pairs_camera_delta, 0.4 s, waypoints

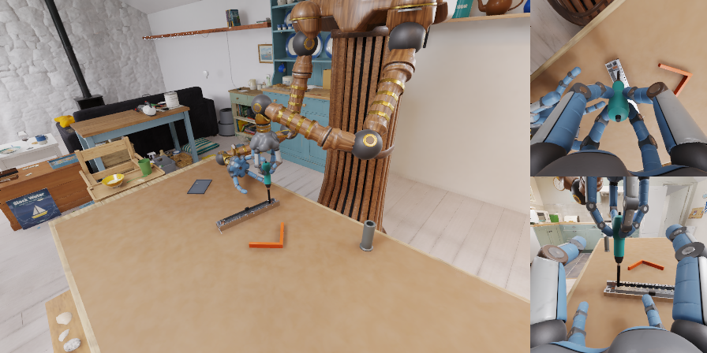R -59 -8 1257, 63 34 -70, -49 87 -3, 158, tips 0 -88 184, 113 0 178, 0 89 183, -112 0 178. L 8 -32 1140, 8 87 50, 82 23 -52, 29, tips 0 23 178, 24 0 177, -2 -26 177, -24 2 178. Base. Camera 737, -7 -87 -49

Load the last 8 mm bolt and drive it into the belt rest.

R: position x=+0 y=+0 z=+0 rotation rx=+0.1 ry=+0.0 rz=+0.0 grip=+38 thumb thumb_x=+0 thumb_y=-23 thumb_z=-5 index index_x=+34 index_y=+0 index_z=-20 middle middle_x=+0 middle_y=+21 middle_z=-4 ring ring_x=-33 ring_y=+0 ring_z=-20 | L: position x=+1 y=+3 z=+1 rotation rx=+0.0 ry=+0.1 rz=-0.2 grip=-15 thumb thumb_x=+1 thumb_y=-30 thumb_z=-20 index index_x=-41 index_y=-1 index_z=-30 middle middle_x=+0 middle_y=+40 middle_z=-29 ring ring_x=+43 ring_y=+1 ring_z=-33
